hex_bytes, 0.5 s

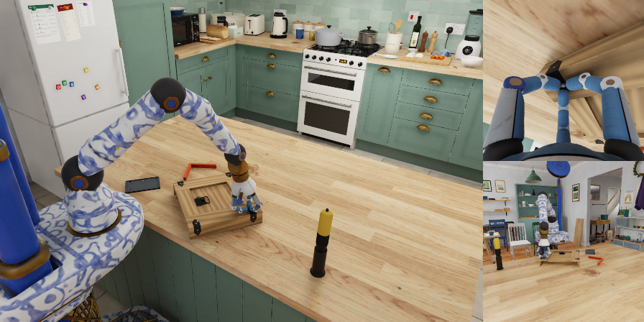R 27 812 1074, 20 98 7, -78 11 62, 11, tips 0 -14 132, 12 6 132, -12 7 132. Base. Camera 868, 0 49 87, 100 0 0

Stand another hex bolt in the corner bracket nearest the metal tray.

78D8167417938B67FFE9580080180D80480C7FF7F280F809800800800
